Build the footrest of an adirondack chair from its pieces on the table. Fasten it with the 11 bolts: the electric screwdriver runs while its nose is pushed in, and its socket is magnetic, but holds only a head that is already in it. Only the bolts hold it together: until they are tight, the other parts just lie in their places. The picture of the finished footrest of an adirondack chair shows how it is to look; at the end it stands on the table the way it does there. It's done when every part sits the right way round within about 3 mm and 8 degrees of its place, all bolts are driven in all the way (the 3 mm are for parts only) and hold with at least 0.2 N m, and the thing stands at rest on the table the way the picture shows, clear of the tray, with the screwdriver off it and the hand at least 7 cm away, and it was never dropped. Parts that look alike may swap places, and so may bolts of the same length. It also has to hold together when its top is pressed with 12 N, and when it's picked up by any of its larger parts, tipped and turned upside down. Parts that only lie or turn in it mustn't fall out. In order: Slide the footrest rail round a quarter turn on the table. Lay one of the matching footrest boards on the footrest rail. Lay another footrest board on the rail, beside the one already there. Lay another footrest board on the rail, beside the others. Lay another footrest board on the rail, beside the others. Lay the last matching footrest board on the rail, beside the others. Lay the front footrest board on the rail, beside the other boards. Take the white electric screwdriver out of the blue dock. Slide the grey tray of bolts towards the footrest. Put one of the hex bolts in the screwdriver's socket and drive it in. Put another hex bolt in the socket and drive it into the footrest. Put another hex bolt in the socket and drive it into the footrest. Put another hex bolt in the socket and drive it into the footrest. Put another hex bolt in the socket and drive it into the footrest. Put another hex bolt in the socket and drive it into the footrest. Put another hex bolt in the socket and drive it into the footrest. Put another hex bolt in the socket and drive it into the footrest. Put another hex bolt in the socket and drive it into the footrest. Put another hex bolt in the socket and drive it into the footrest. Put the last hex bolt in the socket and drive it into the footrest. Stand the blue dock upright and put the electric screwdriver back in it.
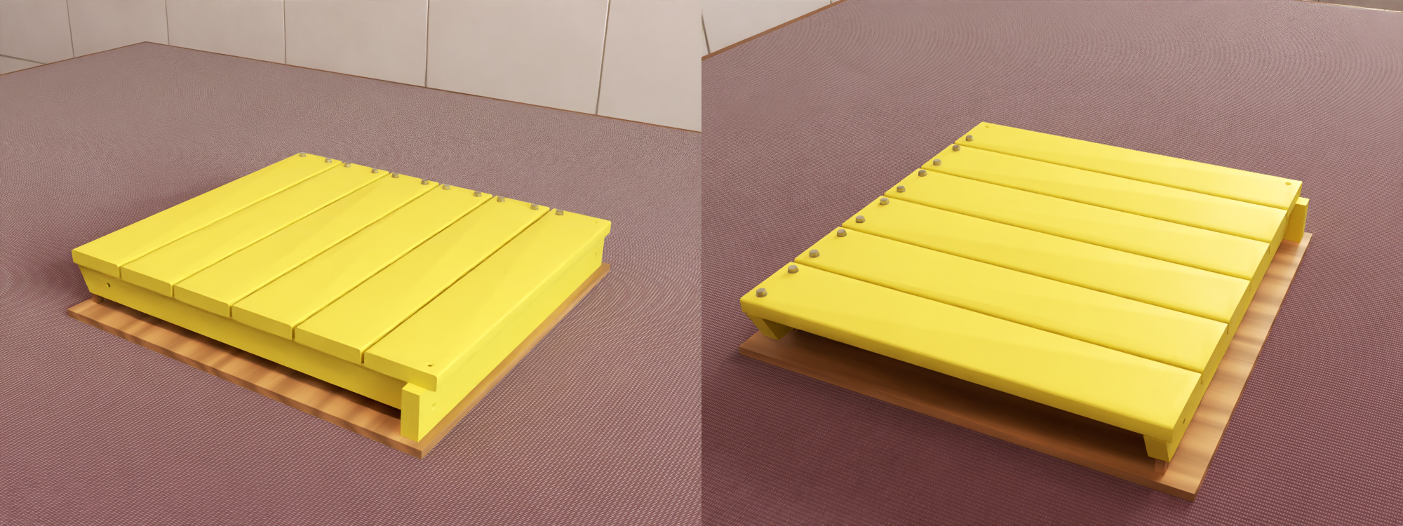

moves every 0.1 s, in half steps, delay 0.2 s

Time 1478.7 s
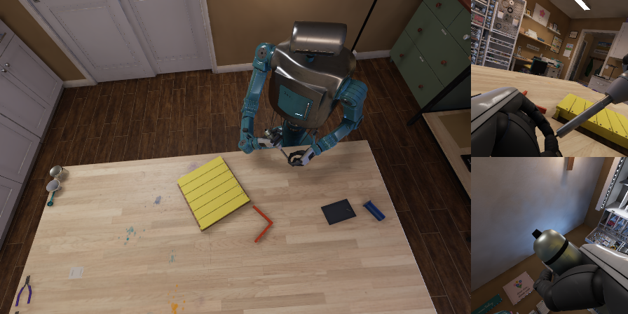C563 R544723398580464548531456416000t535564603i520538568m505537567e506758465 L553763377412545516525515596000t518460606i519447608m507454563e653766440

L506508499i501504498m500501501
L505508497t500498499
L504506497
Lm500500501
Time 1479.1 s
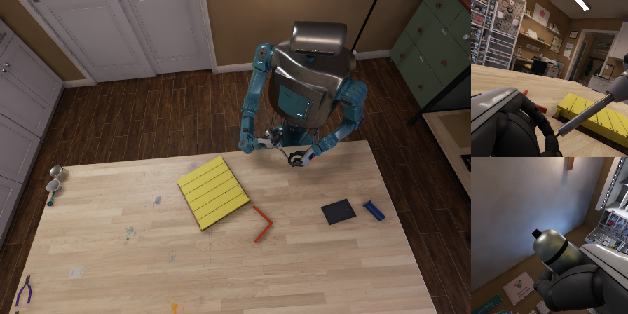C563 R544723398580464548531456416000t535564603i520538568m506537567e506758465 L554764377412545516525515596000t518460606i519447608m507455563e655765440

R500498502i502507490 Li500503498
Lm500500501
hold
Rm500509490
